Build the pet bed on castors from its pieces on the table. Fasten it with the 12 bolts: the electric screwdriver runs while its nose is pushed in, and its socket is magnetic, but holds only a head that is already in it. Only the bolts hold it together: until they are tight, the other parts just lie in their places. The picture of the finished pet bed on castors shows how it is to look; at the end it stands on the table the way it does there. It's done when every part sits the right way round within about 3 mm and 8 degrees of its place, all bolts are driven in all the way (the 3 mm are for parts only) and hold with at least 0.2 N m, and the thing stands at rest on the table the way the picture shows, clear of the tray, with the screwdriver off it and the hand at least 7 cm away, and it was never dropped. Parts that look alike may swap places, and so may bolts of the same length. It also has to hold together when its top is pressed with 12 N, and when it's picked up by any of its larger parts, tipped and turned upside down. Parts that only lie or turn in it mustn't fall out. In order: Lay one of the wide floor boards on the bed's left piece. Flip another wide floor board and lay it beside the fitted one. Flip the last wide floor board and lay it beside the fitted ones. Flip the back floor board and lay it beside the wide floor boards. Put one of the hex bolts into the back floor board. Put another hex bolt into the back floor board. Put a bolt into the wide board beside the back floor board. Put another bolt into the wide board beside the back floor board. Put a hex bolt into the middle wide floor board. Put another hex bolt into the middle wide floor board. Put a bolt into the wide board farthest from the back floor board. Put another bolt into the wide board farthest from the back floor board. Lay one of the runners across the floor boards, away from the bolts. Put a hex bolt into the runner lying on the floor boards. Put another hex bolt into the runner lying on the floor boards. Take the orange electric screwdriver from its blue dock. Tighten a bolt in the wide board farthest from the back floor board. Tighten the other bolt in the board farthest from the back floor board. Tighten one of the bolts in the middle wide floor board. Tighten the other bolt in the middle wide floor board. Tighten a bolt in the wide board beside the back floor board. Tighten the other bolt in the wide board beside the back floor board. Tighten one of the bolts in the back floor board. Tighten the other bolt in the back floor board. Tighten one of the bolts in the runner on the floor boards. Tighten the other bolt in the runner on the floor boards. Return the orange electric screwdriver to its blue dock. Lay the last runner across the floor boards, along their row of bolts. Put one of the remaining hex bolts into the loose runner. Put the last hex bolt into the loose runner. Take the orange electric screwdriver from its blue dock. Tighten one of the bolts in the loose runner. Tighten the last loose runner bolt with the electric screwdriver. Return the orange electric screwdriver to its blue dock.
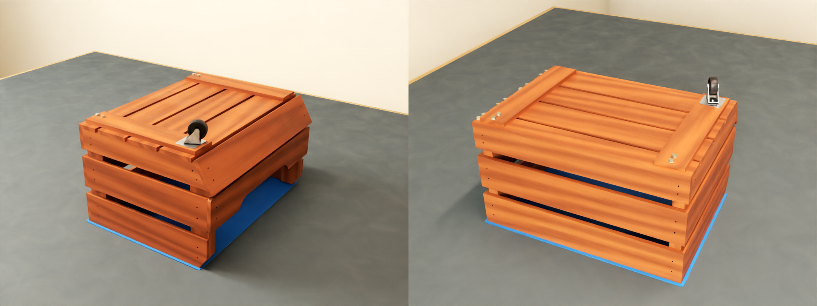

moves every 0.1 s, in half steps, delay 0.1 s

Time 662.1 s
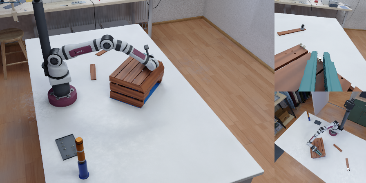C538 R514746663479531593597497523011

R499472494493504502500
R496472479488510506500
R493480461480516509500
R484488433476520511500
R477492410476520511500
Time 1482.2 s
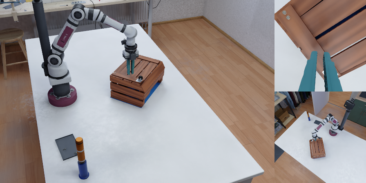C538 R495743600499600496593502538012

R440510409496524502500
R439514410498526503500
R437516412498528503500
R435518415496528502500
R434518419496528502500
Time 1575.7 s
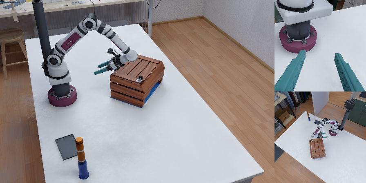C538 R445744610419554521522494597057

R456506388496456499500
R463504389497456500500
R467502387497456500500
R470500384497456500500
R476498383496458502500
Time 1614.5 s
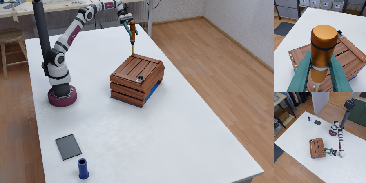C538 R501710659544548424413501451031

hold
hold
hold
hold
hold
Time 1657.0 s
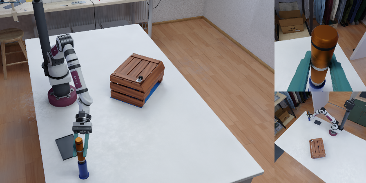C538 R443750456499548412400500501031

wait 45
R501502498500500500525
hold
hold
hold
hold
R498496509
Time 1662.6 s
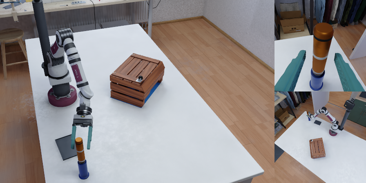C538 R444745465499548412400500501056

R482470580
R474488577
R474504561
R482512542
R490512522
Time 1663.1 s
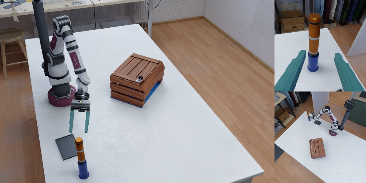C538 R438741484499548412400500501056

hold
R499502502
hold
hold
hold
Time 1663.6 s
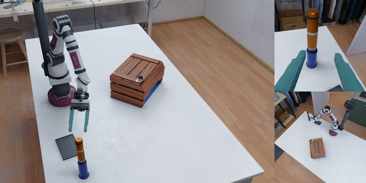C538 R438742486499548412400500501056

hold
hold
hold
hold
hold
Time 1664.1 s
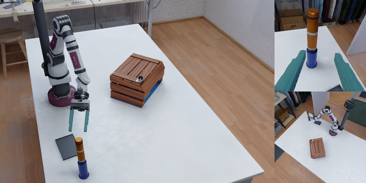C538 R438742486499548412400500501056

done
